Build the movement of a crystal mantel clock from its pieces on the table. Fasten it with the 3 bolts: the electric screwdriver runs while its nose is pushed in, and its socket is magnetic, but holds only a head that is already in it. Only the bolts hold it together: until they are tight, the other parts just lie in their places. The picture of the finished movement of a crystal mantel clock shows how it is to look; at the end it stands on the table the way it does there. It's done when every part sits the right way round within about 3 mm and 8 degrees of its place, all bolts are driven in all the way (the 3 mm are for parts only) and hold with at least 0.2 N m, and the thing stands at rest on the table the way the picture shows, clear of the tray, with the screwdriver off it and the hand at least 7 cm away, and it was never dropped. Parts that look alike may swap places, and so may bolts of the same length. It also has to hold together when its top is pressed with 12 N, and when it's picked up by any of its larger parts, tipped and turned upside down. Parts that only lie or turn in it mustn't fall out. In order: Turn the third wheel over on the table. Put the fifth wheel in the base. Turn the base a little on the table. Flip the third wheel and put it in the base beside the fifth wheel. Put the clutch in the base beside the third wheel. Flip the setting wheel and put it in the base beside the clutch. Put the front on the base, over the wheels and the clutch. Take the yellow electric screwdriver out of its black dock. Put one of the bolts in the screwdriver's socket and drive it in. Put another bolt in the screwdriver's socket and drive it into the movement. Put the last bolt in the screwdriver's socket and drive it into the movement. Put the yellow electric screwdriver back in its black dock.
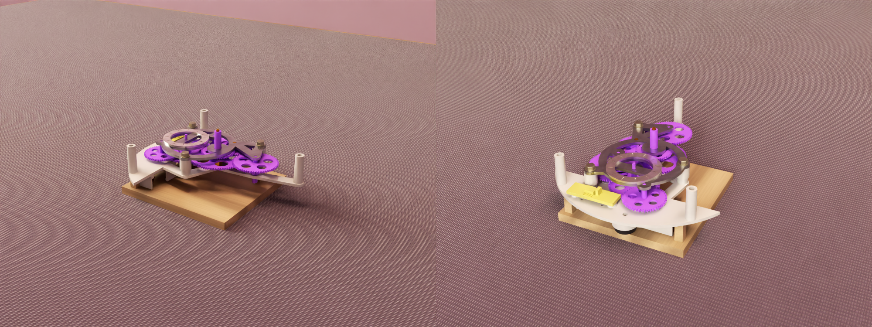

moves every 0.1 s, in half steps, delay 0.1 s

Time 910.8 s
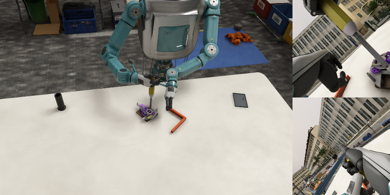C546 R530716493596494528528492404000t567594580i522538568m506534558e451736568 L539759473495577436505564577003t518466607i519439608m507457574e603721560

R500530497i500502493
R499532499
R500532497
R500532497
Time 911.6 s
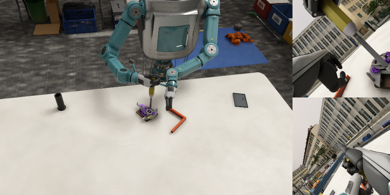C546 R531717493596497528528491404000t567594580i522537568m506534558e451736568 L539759473495577436505564577003t518466607i519439608m507457574e603721560

R499532496
hold
R500532497
hold
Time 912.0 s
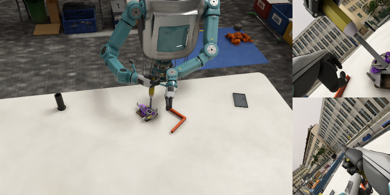C546 R531717493596497528528491404000t567594580i522537568m506534558e451736568 L539759473495577436505564577003t518466607i519439608m507457574e603721560

R500534497
hold
hold
hold
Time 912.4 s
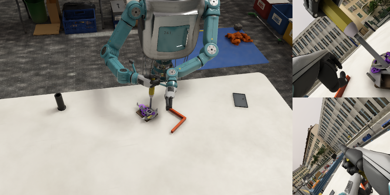C546 R531717493596497528528491404000t567594580i522537568m506534558e451736568 L539759473495577436505564577003t518466607i519439608m507457574e603721560

hold
hold
hold
R499534499
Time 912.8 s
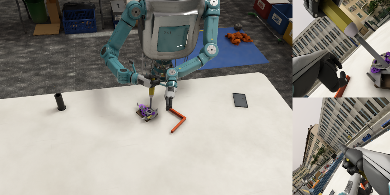C546 R531717493596497528528491404000t567594580i522537568m506534558e451736568 L539759473495577436505564577003t518466607i519439608m507457574e603721560

hold
hold
hold
hold
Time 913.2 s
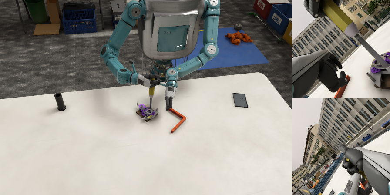C546 R531718493596497528528491404000t567594580i522537568m506534558e451736568 L539759473495577436505564577003t518466607i519439608m507457574e603721560

hold
Ri500502493
hold
R500534497
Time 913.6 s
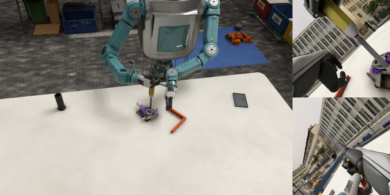C546 R530718493596497528528491404000t568594580i522537567m506534558e451736568 L539759473495577436505564577003t518466607i519439608m507457574e603721560

hold
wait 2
R497522497
R496506496510498488500
R486498488515500483500
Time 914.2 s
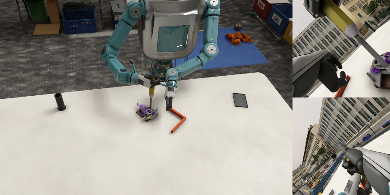C546 R530718493596497528528492404000t568594580i522537567m506534558e451736568 L539759473495577436505564577003t518466607i519439608m507457574e603721560

R478494480516500479500
R471496475516500476500
R464498468519500474500
R460500466520500475500
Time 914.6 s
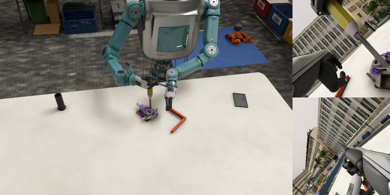C546 R525715489595482527527498404000t567594580i522537567m505533557e453737567 L539759473495577436505564577003t518466607i519439608m507457574e603721560

R460502466520500475500
R463506469519500476500
R467508474516500479500
R479504484510500488500
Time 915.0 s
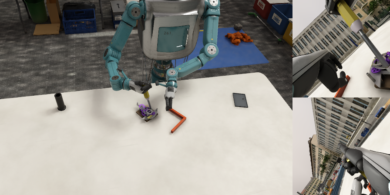C546 R517714482590464524528506404000t567594580i522537567m505533557e456737565 L539759472495577436505564577003t518466607i519439608m507457574e603721560

R492500491506500494500
R497498497
R497494497
R497492497
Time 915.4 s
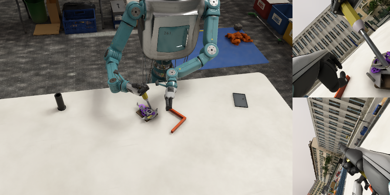C546 R515713480589460523528508404000t567594580i522537567m505533557e456737564 L539760472495577436505564577003t518466607i519439608m507457574e603721560

R499494499
hold
hold
hold
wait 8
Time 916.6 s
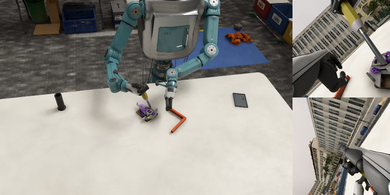C546 R515712480589460523528508404000t567594580i522537567m505533557e456737564 L539760472495577436505564577003t518466607i519439608m507457574e603721560

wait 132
R506490503497500503500 L515500505501500501500t500501500i499499500
R511478506493500507500 L541500514504500502500
R518466513490500512500 L570502522506500503500
R525460520488500517500 L591502529508500506500t500501500e602502514
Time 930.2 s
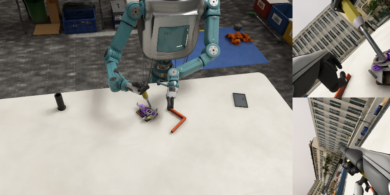C546 R516710481590463524528506404000t567594580i522537567m505533557e455736564 L545760474495578438505562578004t518467606i518439608m507457574e612723561

R530462526487500518500 L602502532511500506500
R535468528485500519500e472482499 L605502535513498507500
R532476525487500515500 L605502535515498507500
R524484519490500512500 L604498534517498509500e601476534
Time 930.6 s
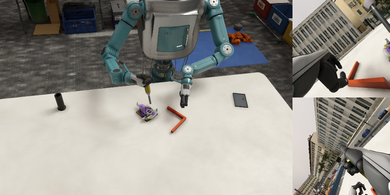C546 R523703486594478527528500404000t567594580i522537567m505533557e450733564 L566761482491583444501556583005t518468606i518439608m507457574e635722568

R514492512 L602496532517500509500
R506496506497500503500 L604500534517498509500
L604504534518498508500e584462547
L605504532518498508500
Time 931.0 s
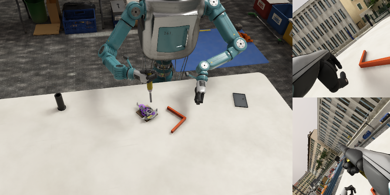C546 R525702489594482528528498404000t567594580i522537567m505533557e449732564 L588761490486588455497546589005t518468606i518439608m507457574e655715577

L607502531520498509500
L607504534520498509500e567448553
L605502532518498508500
L605504532518498508500
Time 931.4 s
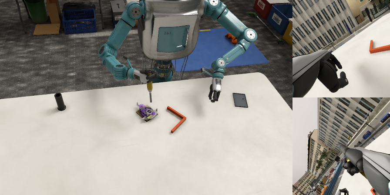C546 R525702489594482528528498404000t567594580i522537567m505533557e449732564 L610762498481592466493533594005t518468606i518439608m507457574e669704588

L607506531520498509500
L608506532520498506500
L605506532518498505500e530442538
L605508532518498505500
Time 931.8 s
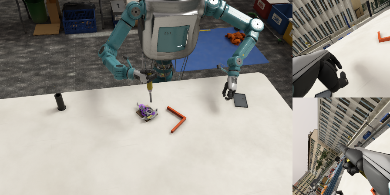C546 R525702489594482528528498404000t567594580i522537567m505533557e449732564 L632763505476595479491519598005t518468606i518439608m507457574e677694598

L600508529517498506500
L590506528514498506500
L584510528513498505500
L579524527511498503500
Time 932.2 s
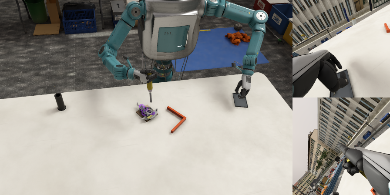C546 R525702489594482528528498404000t567594580i522537567m505533557e449732564 L652765512472595489489508599005t518468606i518439608m507457574e679684603

L569534523510498502500
L549538517507500502500
L531534512504500502500
L515528505503500500500
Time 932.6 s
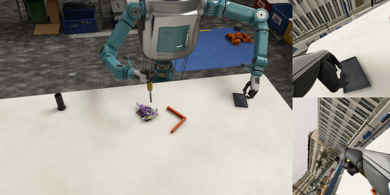C546 R525702489594482528528498404000t567594580i522537567m505533557e449732564 L665771517470595495488502599005t518468606i518439608m507457574e679687604

L506520500
L500510500
L501504501
hold
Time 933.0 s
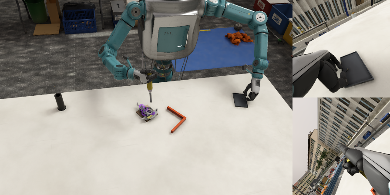C546 R525702489594482528528498404000t567594580i522537567m505533557e449732564 L666775517470595496488501599005t518468606i518439608m507457574e679689603

hold
hold
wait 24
L497500500
L490504498
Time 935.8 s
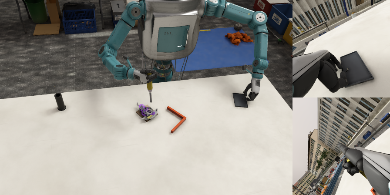C546 R525702489594482528528498404000t567594580i522537567m505533557e449732564 L666775517470595496488501599005t518468606i518439608m507457574e679689603

L486506497500498500500
L487508498
L490508498
L496508498
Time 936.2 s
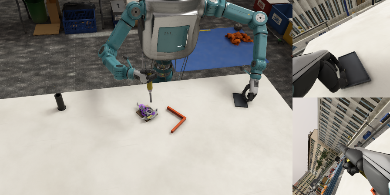C546 R525702489594482528528498404000t567594580i522537567m505533557e449732564 L664776517470595495487501599005t518468606i518439608m507457574e678689601

L499506499
L500506500
hold
L500504503
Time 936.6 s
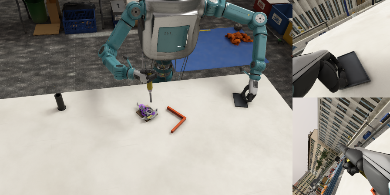C546 R525702489594482528528498404000t567594580i522537567m505533557e449732564 L663777516470595495487501599005t518468606i518439608m507457574e678689601

L499506501t500498500i500502500
Lt500495500i501505500
hold
Li501505500
Li500505500
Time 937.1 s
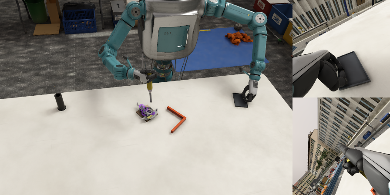C546 R525702489594482528528498404000t567594580i522537567m505533557e449732564 L663778516470595495487501599000t518463606i519443608m507457574e678690601

Li500505500
Lt499499500i500504500
Lt500498500
Lt500496500
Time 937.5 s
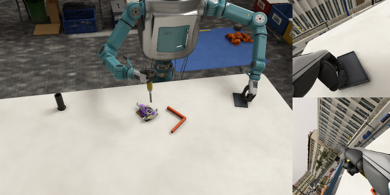C546 R525702489594482528528498404000t567594580i522537567m505533557e449732564 L663778516470595495487501599000t518462606i519448608m507457574e678690601

Lt500499501
L501502501t500499499i501502498m500500499
Li501504498m500500497
Lt500498499
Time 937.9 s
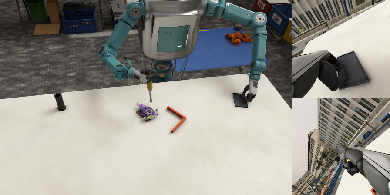C546 R525702489594482528528498404000t567594580i522537567m505533557e449732564 L663778516470595495487501599000t518461606i519448608m507457574e678690601

L500500503t500498499m500500497
L500498503m500500497
L499494501m500500497
L500490500m500500497
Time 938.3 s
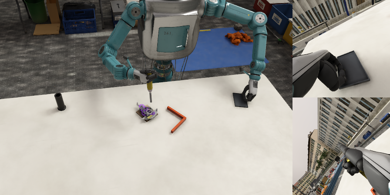C546 R525702489594482528528498404000t567594580i522537567m505533557e449732564 L663777517470595495487501599000t518462606i520449608m507457570e678689601

L500488500
L500486500m500499498
L500488500
hold
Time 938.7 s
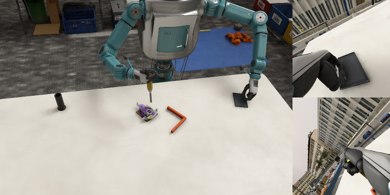C546 R525702489594482528528498404000t567594580i522537567m505533557e449732564 L663775517471595495487501599000t518462606i520449608m507456567e679688602

hold
L499500499
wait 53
R506500503 L500494500t501493497i501506497m500500501
R520498506499498499500 L500480500t502487492i502512492
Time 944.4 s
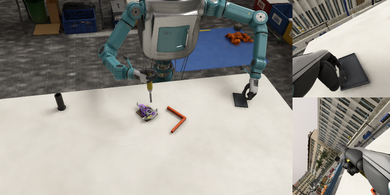C546 R525702489594482528528498404000t567594580i522537567m505533557e449732564 L663774517470595495487501599000t518462606i520449608m507456566e679687602

R535498514497494491500 L492466497501500504500t503481487i504517486m500500499
R545496521496492487500 L472452494504500510500t503480486i504518485m500500497
R547498524496490484500 L446452490505500517500
R545500524495488480500 L424464484507502521500i504518486m500500498
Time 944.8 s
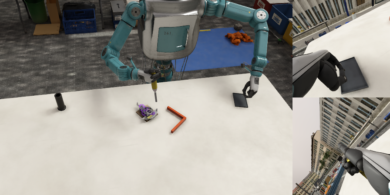C546 R533701492592476532531494405000t567594580i522537567m505533557e456737564 L659766516466594497487499599000t518461606i519449608m507456565e680684603

R543504522495486477500 L410480481508502526500e491498467
R543508522495486477500 L404490481509502530500m500499499
R543508522493486479500 L401494481509504533500
R546510522495486480500e559514502 L400498482509504533500
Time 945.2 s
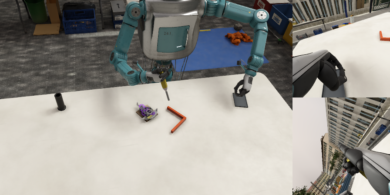C546 R542702497583462542539485409000t567594580i522537567m505533557e470744565 L639762512448585503489490599000t518461606i519449608m507455563e677686596

R546510520496488482500 L400500479509504533500
R543512517496490484500 L402502478510502534500
R539512515497492489500 L402506478510502534500
R532514511497496494500 L402506478509504536500
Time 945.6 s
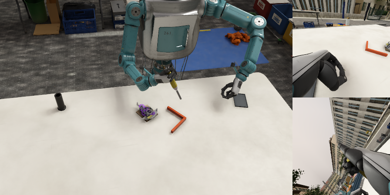C546 R551704502573453549544477413000t567594580i522537567m505533557e481746565 L617762507429570510495481598000t518461606i519449608m507455563e671694587

R522516506497498497500 L403506479509504533500e460550461
R515516505 L406506482511502531500
R510514502 L410506481509502530500
R507512502 L416512484506502527500
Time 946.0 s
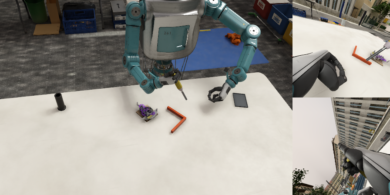C546 R555708503572452551544475414000t567594580i522537567m505533557e485746566 L596762503415549517504473596000t518461606i519449608m507455563e662705579

R504508502 L421512484505502523500
L428516485507502519500
L438516487507500516500
L448514489504500513500e455540490
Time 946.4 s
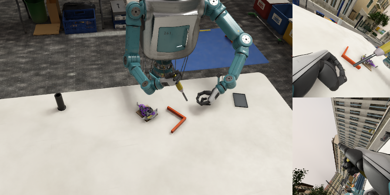C546 R556709503572452551545475414000t567594580i522537567m505533557e485746566 L580764500408534521510470595000t518461606i519449608m507455563e652715574

L461512491501500507500
L473512495501500504500
L482508495501500504500
L487506498
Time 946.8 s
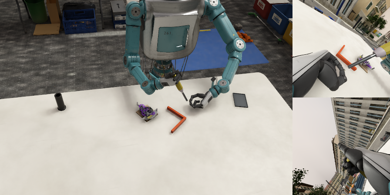C546 R556709503572452551545475414000t567594580i522537567m505533557e485746566 L572766498407529521512469594000t518461606i519449608m507455563e645720573

L492504500
hold
hold
hold
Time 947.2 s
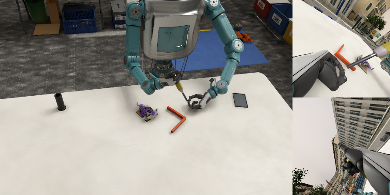C546 R556709503572452551544475414000t567594580i522537567m505533557e485746566 L571767498406528521512469594000t518461606i519449608m507455563e644720572

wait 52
L499498496499500501500
L493498490
L493496490
L494494494497500500500
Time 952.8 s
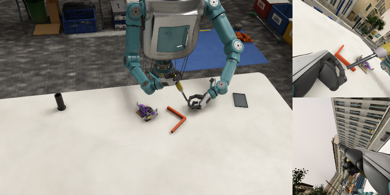C546 R556709503572452551544475414000t567594580i522537567m505533557e485746566 L570767496406527521513470594000t518461606i519449608m507455563e643721571

L496494498
L497496500
L497496500
hold
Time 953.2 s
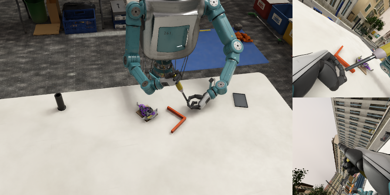C546 R556709503572452551544475414000t567594580i522537567m505533557e485746566 L569766496406528521513471595000t518461606i519449608m507455563e643720571

L500498503
L501498504
L500496503
L498496504
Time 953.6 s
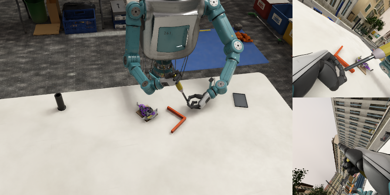C546 R556709503572452551544475414000t567594580i522537567m505533557e485746566 L569765496406528521513471595000t518461606i519449608m507455563e644720572

L499498501494504503500
L499498499484510504500
L497498497479512507500
L496494496476512509500
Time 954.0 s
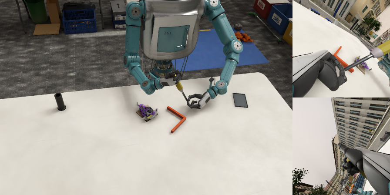C546 R556709503572452551544475414000t567594580i522537567m505533557e485746566 L569765496407528523517478596000t518461606i519449608m507455563e641723572

L492490497481510507500
L490486498e487510501
L490484498
L492484500499500501500
